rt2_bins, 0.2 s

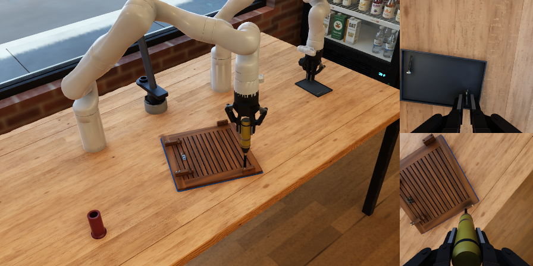R 571 -1 976, 0 2 -100, 80 60 2, 33. L 296 680 795, 0 0 -100, -100 -7 0, 11. Camera 1337 -752 1770, -64 47 -61, 62 79 -4

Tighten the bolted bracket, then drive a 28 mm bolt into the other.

0 128 128 127 128 128 128 186 128 128 124 128 128 128 222
